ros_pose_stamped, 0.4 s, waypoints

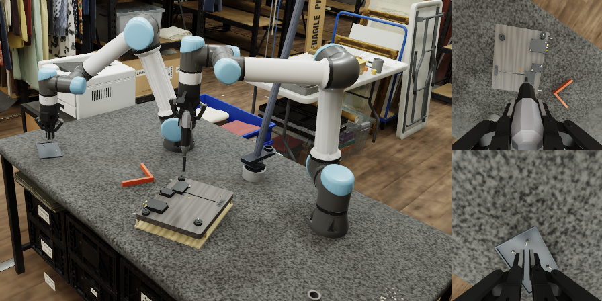R 530 -754 60, 3 0 -100, -63 77 -1, 7. L 393 -24 346, 2 0 -100, 50 -87 1, 32. Camera 1482 1122 1032, -67 -59 -44, -69 72 9
right_pose: {position: {x: 0.5304, y: -0.7536, z: 0.0596}, orientation: {x: -0.337, y: 0.942, z: -0.003, w: 0.014}}
right_gripper: {position: 0.0074}
left_pose: {position: {x: 0.3928, y: -0.0240, z: 0.3463}, orientation: {x: 0.966, y: 0.258, z: 0.011, w: 0.000}}
left_gripper: {position: 0.0322}

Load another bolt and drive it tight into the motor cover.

right_pose: {position: {x: 0.5304, y: -0.7536, z: 0.0597}, orientation: {x: -0.337, y: 0.942, z: -0.002, w: 0.014}}
right_gripper: {position: 0.0087}
left_pose: {position: {x: 0.4080, y: -0.0213, z: 0.3634}, orientation: {x: 0.966, y: 0.259, z: 0.009, w: -0.001}}
left_gripper: {position: 0.0224}
